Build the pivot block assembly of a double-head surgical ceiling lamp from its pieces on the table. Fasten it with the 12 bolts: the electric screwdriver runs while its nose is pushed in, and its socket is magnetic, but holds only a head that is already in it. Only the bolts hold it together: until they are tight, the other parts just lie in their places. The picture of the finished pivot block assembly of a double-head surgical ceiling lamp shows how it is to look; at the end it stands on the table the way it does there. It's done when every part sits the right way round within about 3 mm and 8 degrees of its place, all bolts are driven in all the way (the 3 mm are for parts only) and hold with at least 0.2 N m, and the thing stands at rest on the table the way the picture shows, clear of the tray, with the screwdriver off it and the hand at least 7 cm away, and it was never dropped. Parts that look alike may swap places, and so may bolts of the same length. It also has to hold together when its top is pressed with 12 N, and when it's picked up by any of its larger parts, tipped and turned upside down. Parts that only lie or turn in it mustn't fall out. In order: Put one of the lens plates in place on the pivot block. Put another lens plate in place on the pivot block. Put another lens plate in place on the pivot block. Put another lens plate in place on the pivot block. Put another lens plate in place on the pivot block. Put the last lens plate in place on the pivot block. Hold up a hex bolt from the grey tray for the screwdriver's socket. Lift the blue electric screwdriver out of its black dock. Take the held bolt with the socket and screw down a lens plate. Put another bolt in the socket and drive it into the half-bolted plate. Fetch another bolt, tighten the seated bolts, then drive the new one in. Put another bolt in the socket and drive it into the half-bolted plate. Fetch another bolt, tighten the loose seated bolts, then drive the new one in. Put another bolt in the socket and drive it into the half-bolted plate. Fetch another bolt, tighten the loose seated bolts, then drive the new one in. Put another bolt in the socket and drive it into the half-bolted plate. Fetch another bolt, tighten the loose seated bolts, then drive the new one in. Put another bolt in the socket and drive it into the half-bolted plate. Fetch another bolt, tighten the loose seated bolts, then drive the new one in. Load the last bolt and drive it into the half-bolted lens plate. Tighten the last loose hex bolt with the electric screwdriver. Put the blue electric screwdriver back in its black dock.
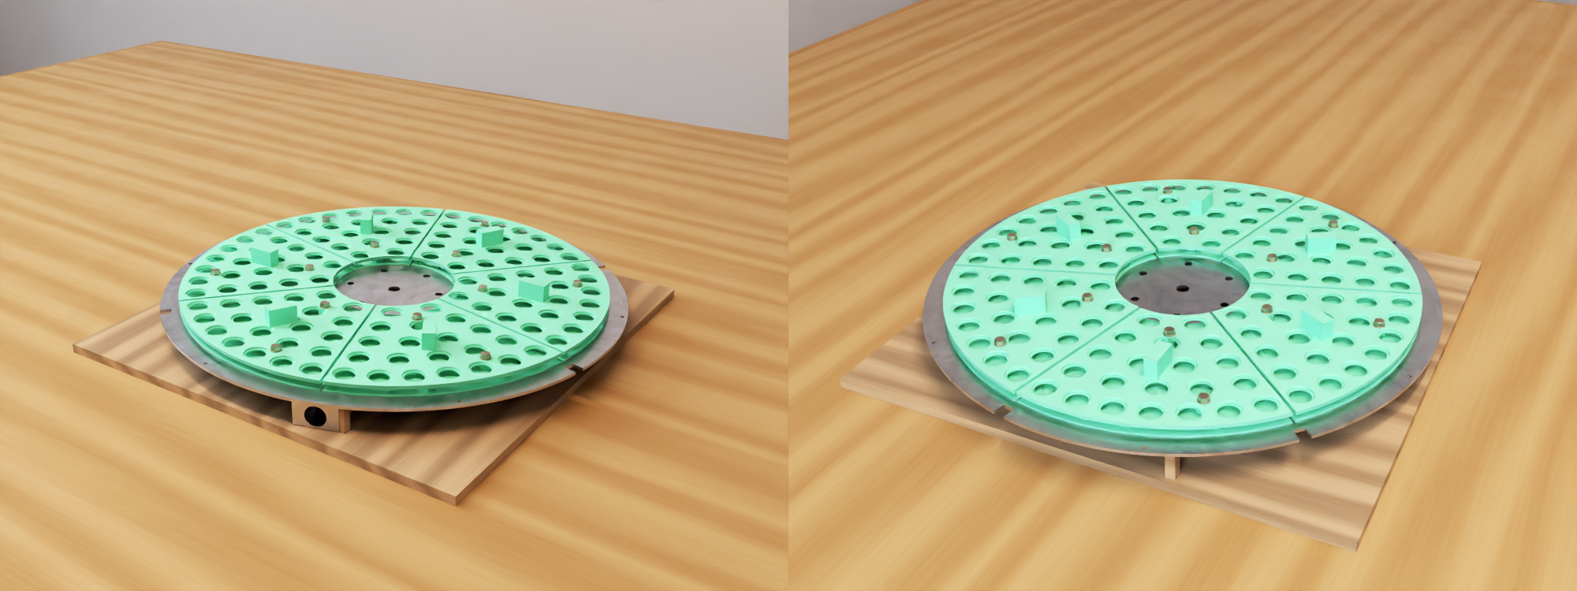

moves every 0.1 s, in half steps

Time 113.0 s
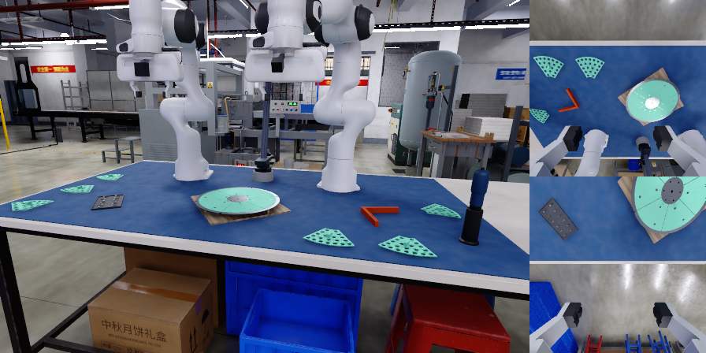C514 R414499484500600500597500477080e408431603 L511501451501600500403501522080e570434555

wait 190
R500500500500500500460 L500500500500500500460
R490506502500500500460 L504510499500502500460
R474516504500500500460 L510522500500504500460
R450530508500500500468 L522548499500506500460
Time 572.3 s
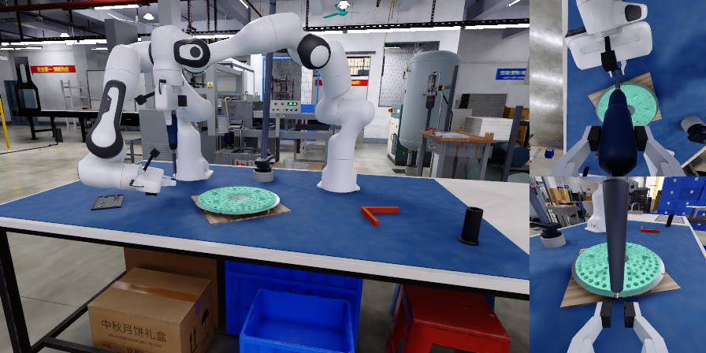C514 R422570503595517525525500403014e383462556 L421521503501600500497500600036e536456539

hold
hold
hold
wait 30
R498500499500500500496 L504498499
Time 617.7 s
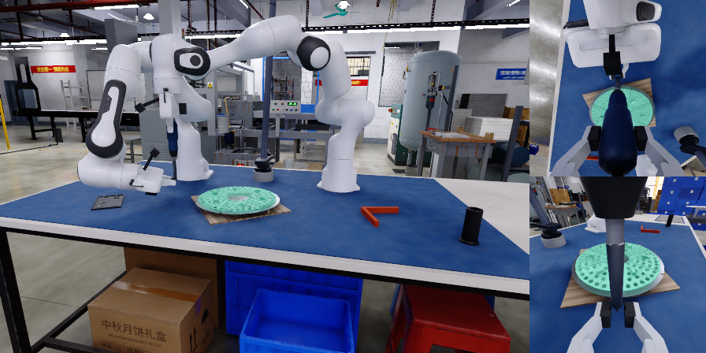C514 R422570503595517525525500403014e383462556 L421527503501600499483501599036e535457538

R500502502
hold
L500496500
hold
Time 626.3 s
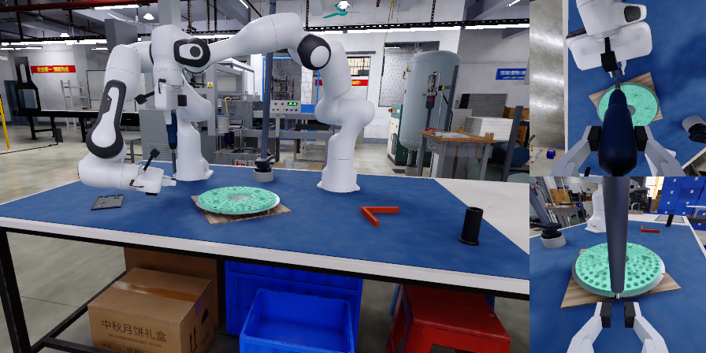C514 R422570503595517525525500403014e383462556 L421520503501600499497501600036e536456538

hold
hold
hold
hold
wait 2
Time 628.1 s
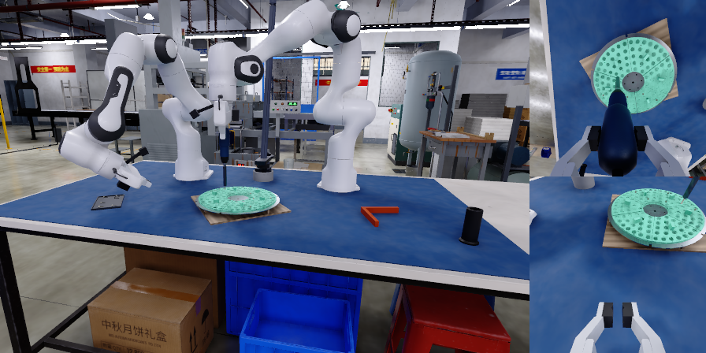C514 R396574510570559540550500413010e387454562 L467532503500600500498500600036e562435557

R455508527484478527500 L568524500
R451508526484478527500 L549526498
R453508526481476525500 L533530500
R455510525481476523500 L519526502
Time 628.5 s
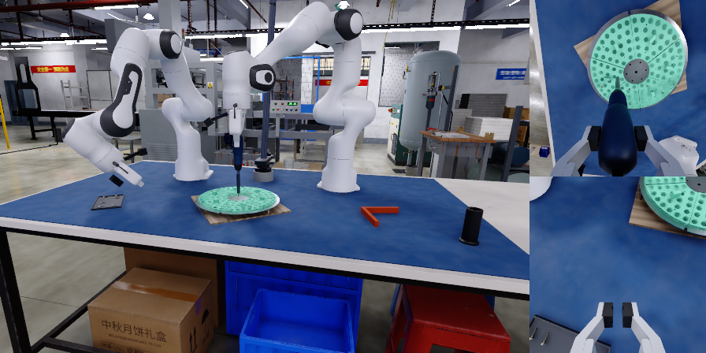C514 R385576516551575542563499423010e390449567 L476539503501600500497500600036e564433562

R453510526481478523500 L510518500
R453508526479478524500 L504508499
R452508524477478522500
R452508524476478520500
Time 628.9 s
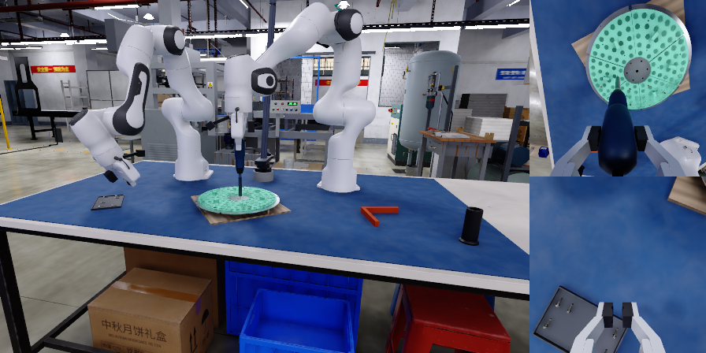C514 R376578520534587536574499433010e392444574 L477541502501600500497500600036e564434562

R453508526478478520500 L500498500
R454508523476478520500
R454510523476478518500
R458514523475478516500
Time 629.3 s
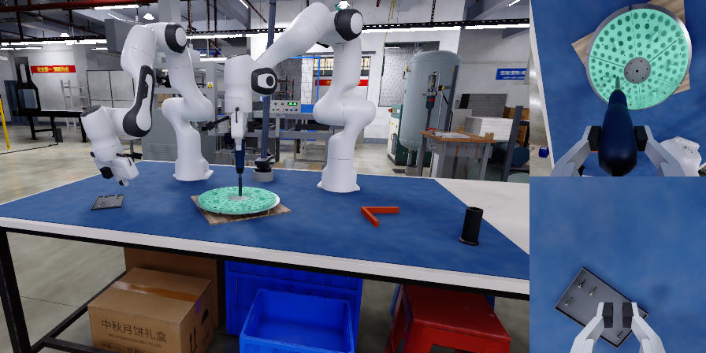C514 R365580526515596523585499447010e393440580 L477541502501600500497500600036e564434562

R463518519473478515500
R471524515474480512500
R476528512476482512500
R483526508480486509500
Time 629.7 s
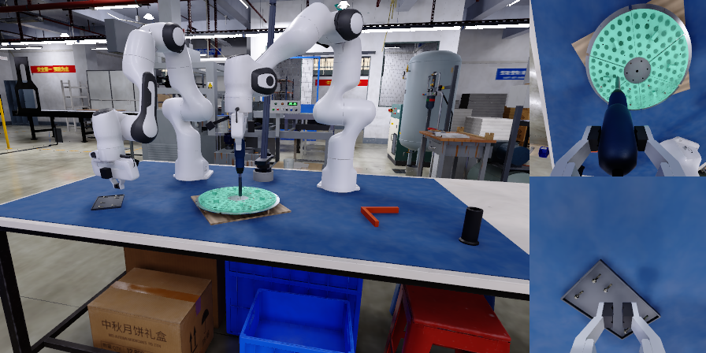C514 R359585529504600507592499461010e391440581 L477541502501600500497500600036e564434562

R489522507483488508500
R493516504489492505500
R497512505495494503500
R499506502497482503500
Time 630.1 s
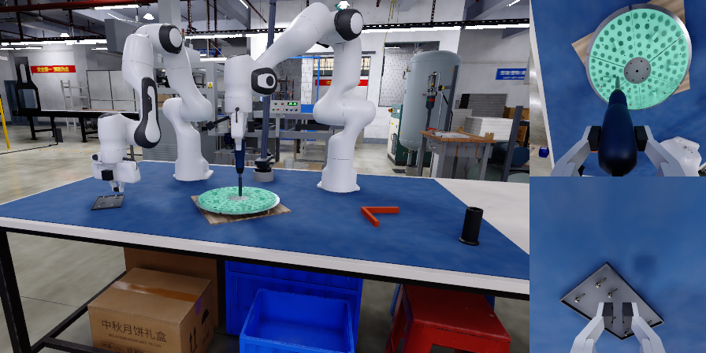C514 R358588530500600500595500468010e389442579 L477541502501600500497500600036e564434562

R500502500498466500500
R500500500500444500500
R500500500500424500500
R500498500500414500500
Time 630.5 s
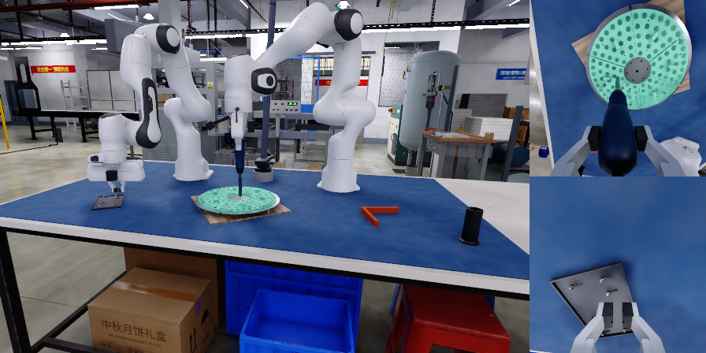C514 R358588530500600500599500515010e386442580 L477541502501600500497500600036e564434562

R500498500500414500500
R500500500500414500500
R500500500500414498500
R500500500500414498500
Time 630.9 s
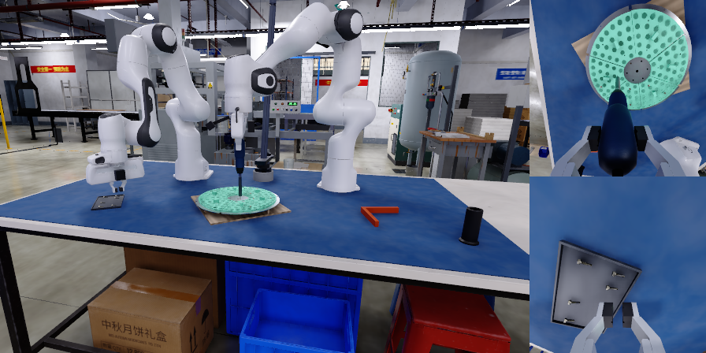C514 R358588530500600500569500573010e383442582 L477541502501600500497500600036e564434562

R500500500500414500500
R500500500500414500500
R500500500500414500500
R498500500500414500500
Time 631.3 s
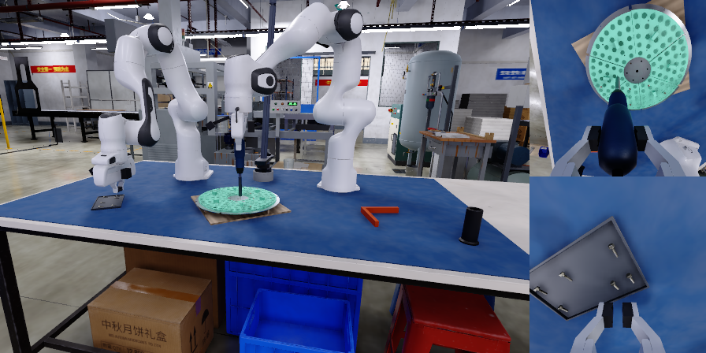C514 R358588530499600501509499600010e379442584 L477541502501600500497500600036e564434562

R500502500500416498500
R500500500500432498500
R500500502500452500500
R500500500500476500500
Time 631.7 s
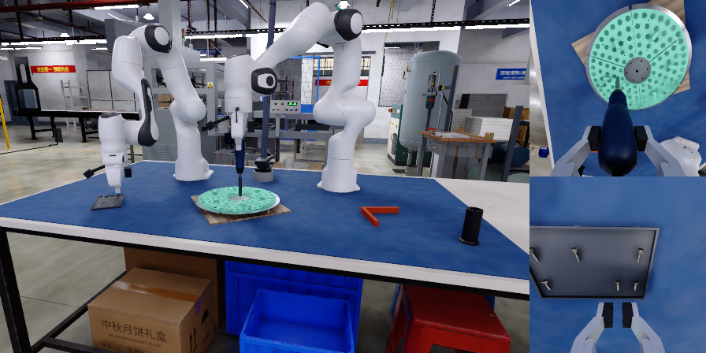C514 R358588530499600501463499593010e376442586 L477541502501600500497500600036e564434562

hold
hold
hold
hold
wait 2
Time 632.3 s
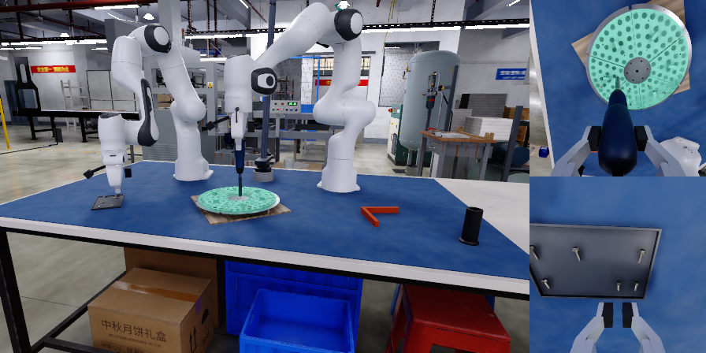C514 R358588530500600501463499593010e376443586 L477541502501600500497500600036e564434562

hold
hold
hold
hold
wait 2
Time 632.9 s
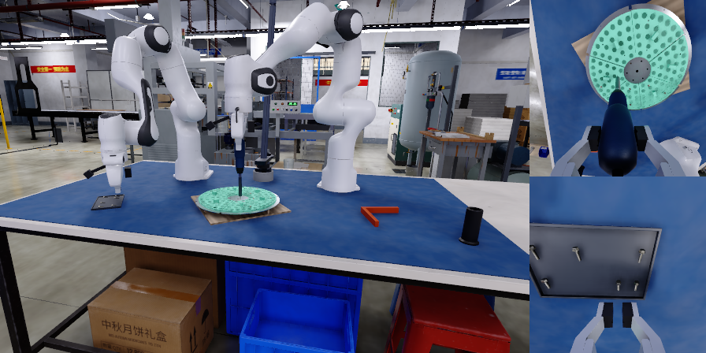C514 R358588530500600501463499593010e376443586 L477541502501600500497500600036e564434562

hold
hold
hold
hold
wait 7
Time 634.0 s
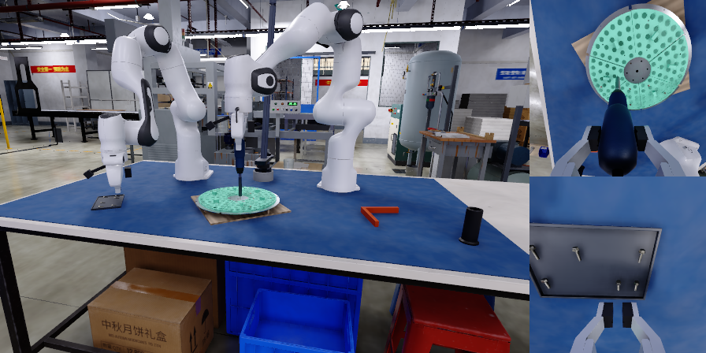C514 R358588530500600501463499593010e376443586 L477541502501600500497500600036e564434562

hold
hold
hold
hold
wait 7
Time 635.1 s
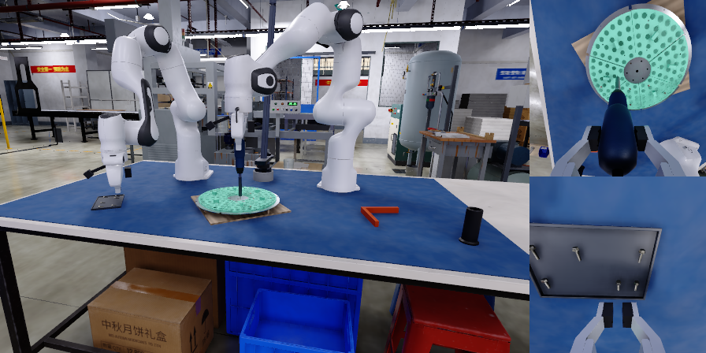C514 R358588530500600501463499593010e376443586 L477541502501600500497500600036e564434562

hold
hold
hold
hold
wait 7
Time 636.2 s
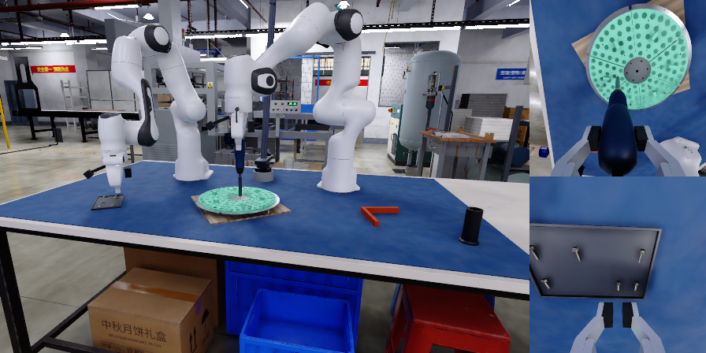C514 R358588530500600501463499593010e376443586 L477541502501600500497500600036e564434562

hold
hold
hold
hold
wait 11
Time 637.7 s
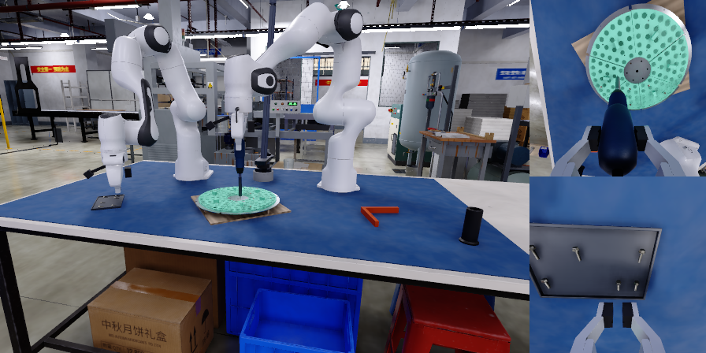C514 R358588530500600501463499593010e376443586 L477541502501600500497500600036e564434562

hold
hold
hold
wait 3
R500502500 L500500500
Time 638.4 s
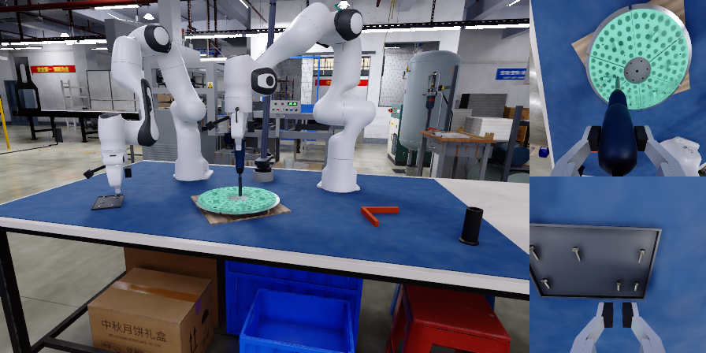C514 R358588530500600501463499593010e376443586 L477541502501600500497500600036e564434562

R500508502 L500504500
R500514502500502500500 L500508500
R500518502 L500508498
R500518500500502500500 L500504500
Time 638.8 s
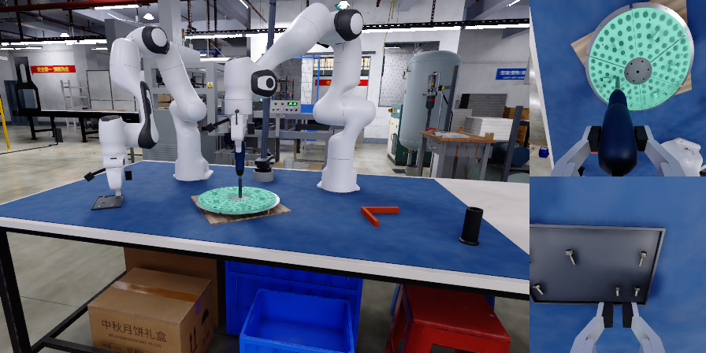C514 R358591530500600501464499593010e374444584 L477542502501600500497500600036e564434561

R500516500 L500504500
R500512498
R500510500 L500504500
R500506500 L500502500
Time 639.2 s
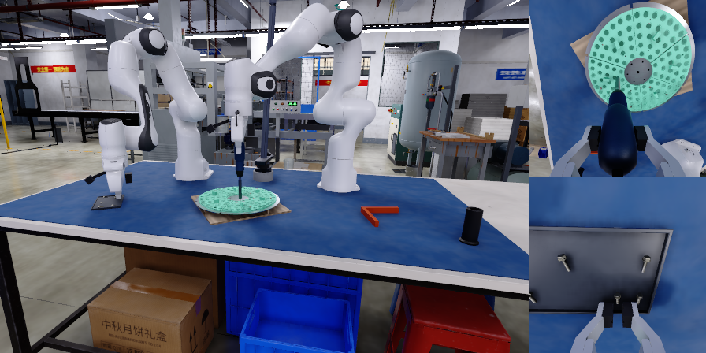C514 R358593530500600501464499593010e373446582 L477543502501600500497500600036e564434560

R500506500 L500502500
L500500500
hold
R500500500
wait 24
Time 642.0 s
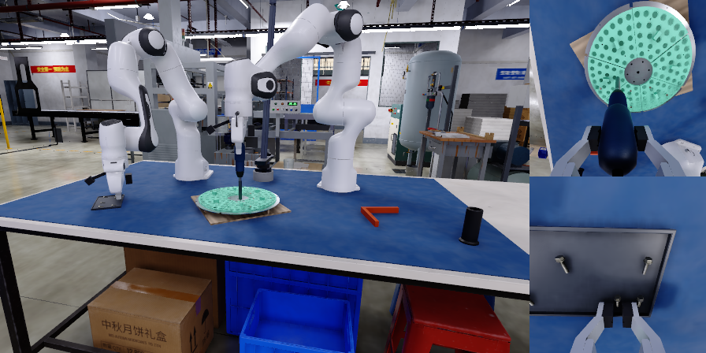C514 R358594530500600501464499593010e373447581 L477544502501600500497500600036e564434560

R500500500500500500503
R500502500500500500503 L500500500
R500502500500500500495
R498500500 L500502500
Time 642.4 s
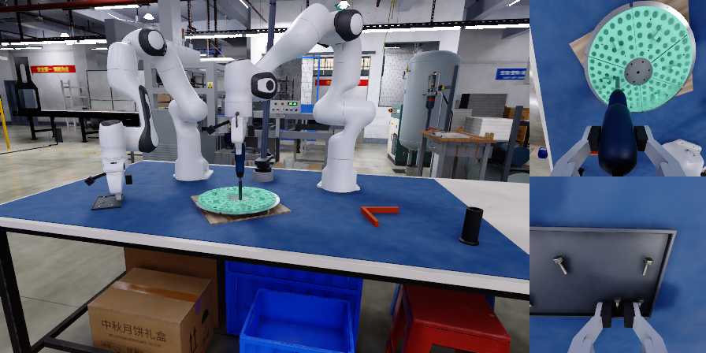C514 R358594530500600501464499593013e373447581 L477544502501600500497500600036e564434559

R498500499 L500502498
R496500499 L500504500
R498502499 L500502500
L500502500
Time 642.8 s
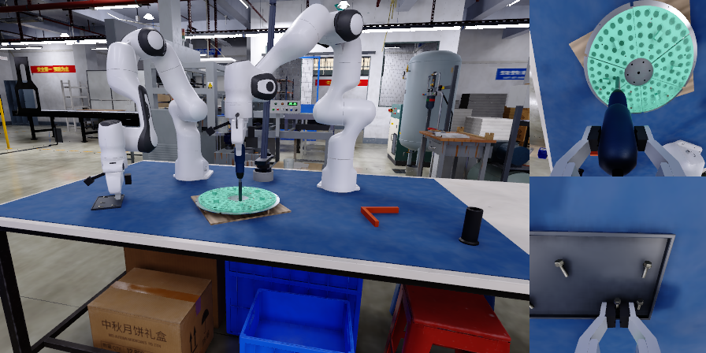C514 R357595530500600501464499593004e372447581 L477545502501600500497500600036e564434559

L500502500
hold
R500500500500500500495
hold
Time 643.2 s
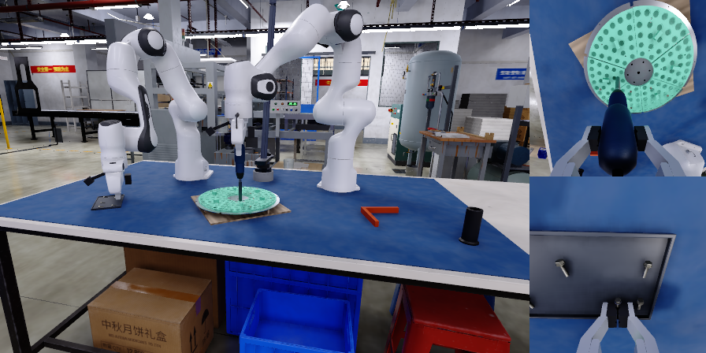C514 R357595530500600501464499593002e372447581 L477545502501600500497500600036e563435558

hold
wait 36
R500496500 L500502500
R498482500 L500504500
R498472500 L500506500
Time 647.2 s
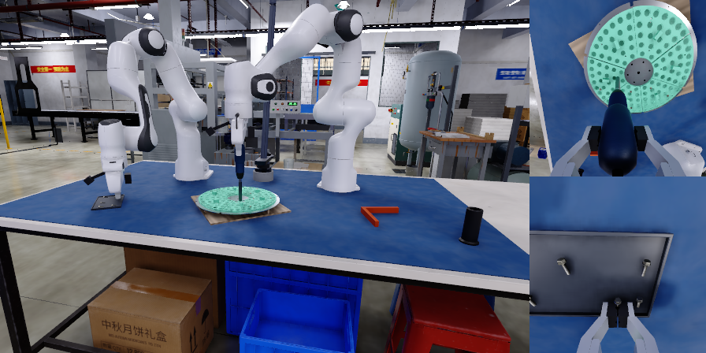C514 R357593530500600501464499593002e373446582 L477545502501600500497500600036e563435558

R500468500 L500506500
R502476500502508500500 L502508500
R500486500502524500500
R500498500500544500500 L500508500
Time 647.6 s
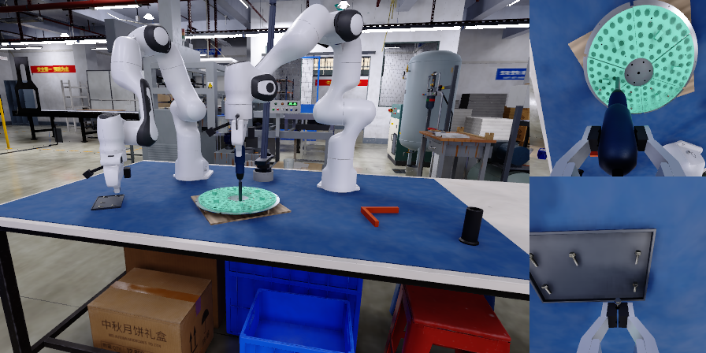C514 R357588530500600501472499596002e376443586 L477546502501600500497500600036e563435558

R500500500500566500500
R500500500500580500500
R500500500500584502500
R502500500500584502500
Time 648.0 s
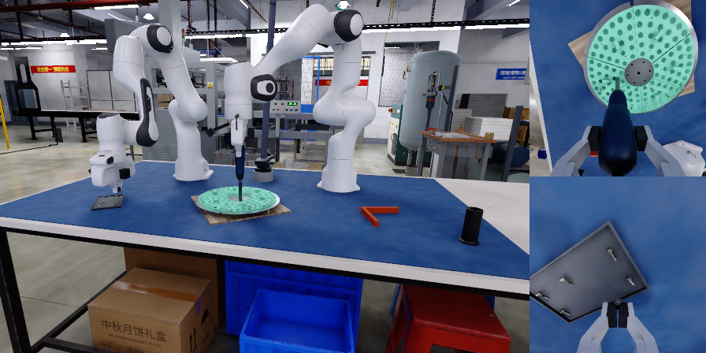C514 R357588530501600501529499596002e379442584 L477546502501600500497500600036e563435558

R502500500500584500500
R500500500500584500500
R500500500500586502500 L500506502
R500498498500586502500
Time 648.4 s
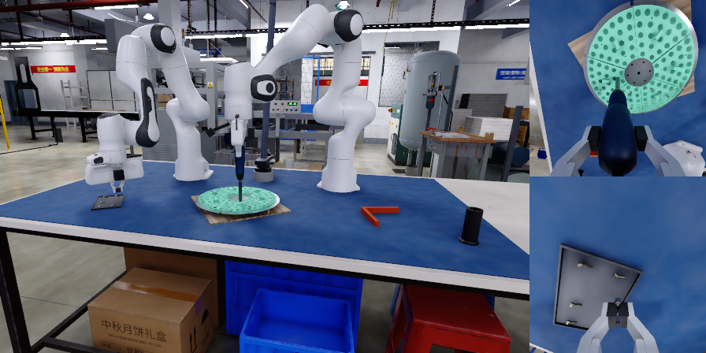C514 R357588530501600500581499558002e382442582 L477546502501600500497500600036e563435558

R500500498500584500500
R500500500500584500500 L502506500
R500500500502586501500
R500498500500576502500
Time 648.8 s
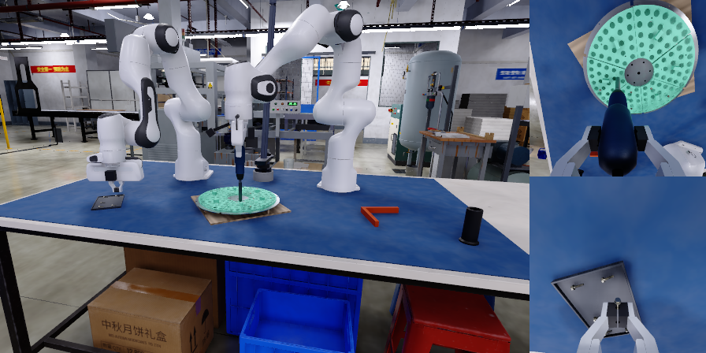C514 R357588530501600500600499496002e386442580 L477546502501600500497500600036e563435558

R500500500500556500500 L500508502
R504498499502536500500
R508494498506520499500
R518488491512512497500
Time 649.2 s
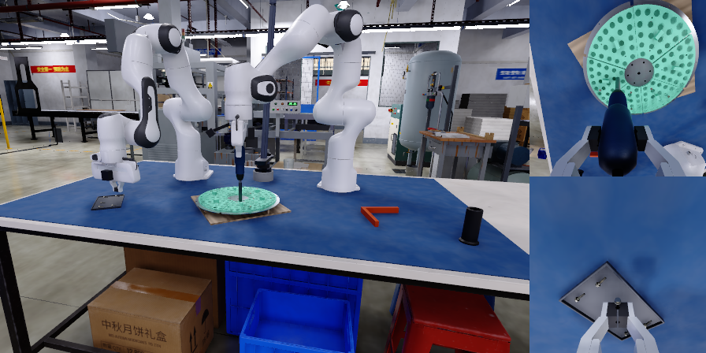C514 R358587530501600501594500465002e389442579 L477546502501600500497500600036e563435558

R530482487519512493500
R539478484524516490500
R543476483526518488500 L502506500
R547478482527520485500
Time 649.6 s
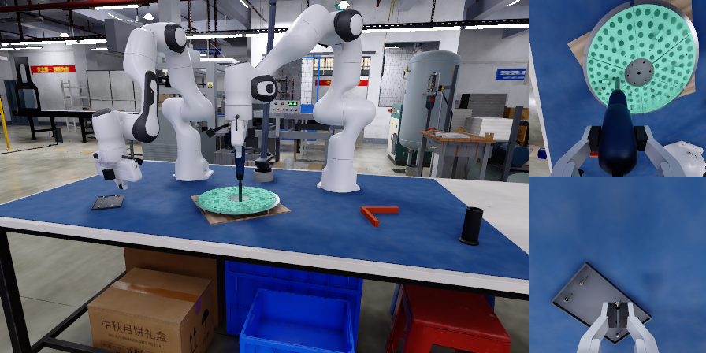C514 R365583526509598516589500454002e393440580 L477546502501600500497500600036e563435558

R547484480527520485500
R547488480527520483500
R547490480524520482500 L500508502
R547490480524520482500
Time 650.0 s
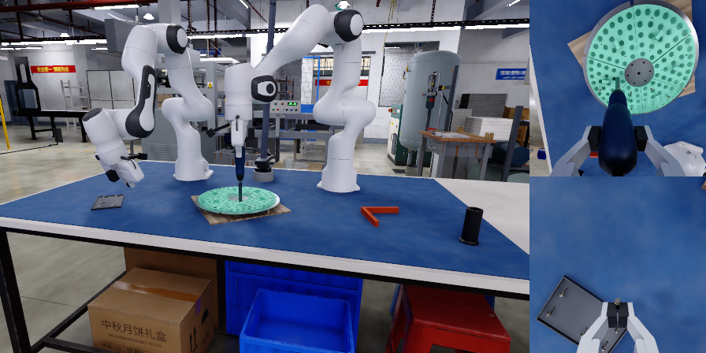C514 R375580522523592532580500440002e394442576 L477547502501600500497500600036e563435557

R547492480524520480500
R546492478522522480500
R546492478521522478500 L500506500
R546490478521522476500
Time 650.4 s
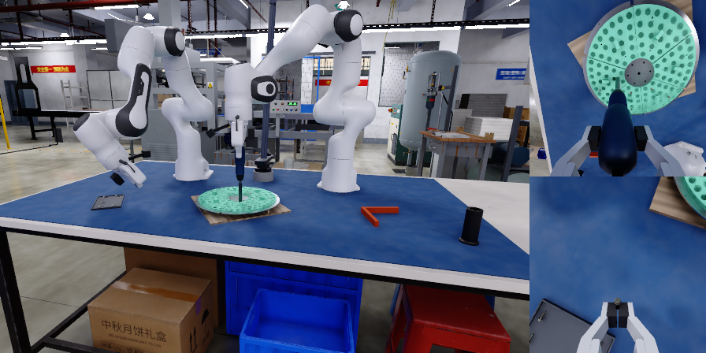C514 R385578517541581541570501428002e392446570 L477547502501600500497500600036e563435557

R546490478521522476500
R546490478519522475500
R546490478519520475500
R546492477516522473500
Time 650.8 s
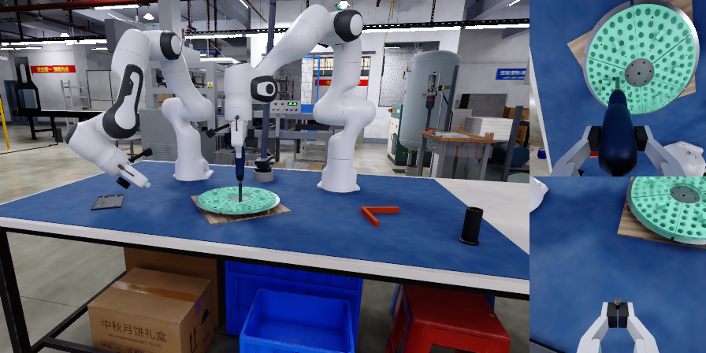C514 R394576513558569543559501419002e390451565 L477547502501600500497500600036e563435557

R546492477516522473500 L502508501
R544492477516522473500
R546490477514522472500
R544490477512524472500
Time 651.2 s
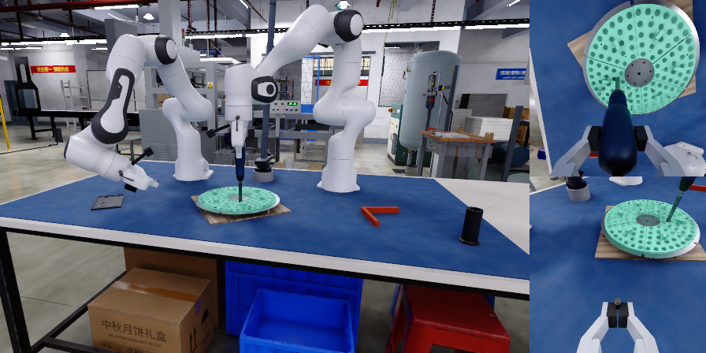C514 R405574507578549539544501410002e386456560 L477547502501600500497500600036e563435557

R544490477511524470500 L500506500
R542490479509522471500e490520484
R543490483508518473500
R540490488507514478500
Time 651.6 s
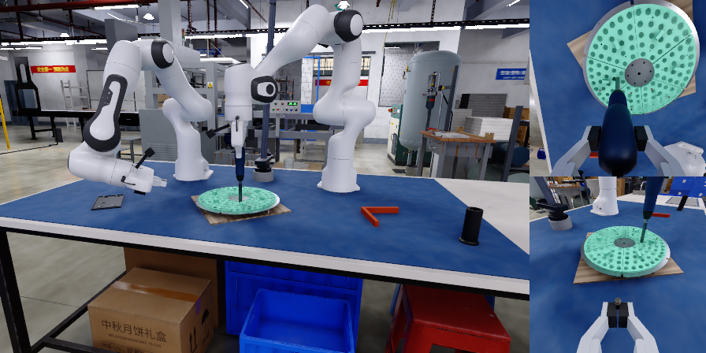C514 R415571503591529529530500405002e384460557 L477547502501600500497500600036e563435557

R537494499505508480500
R530496505504504485500
R522496507504502491500
R511498503501500496500
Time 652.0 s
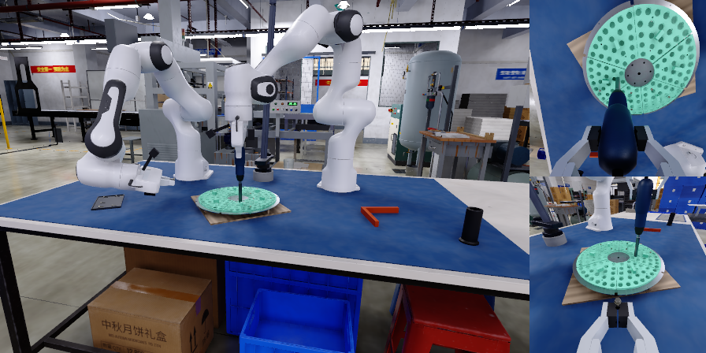C514 R421570503595518526526501404002e384462556 L477547502501600500497500600036e563435557

hold
hold
R498500500500502500500
hold
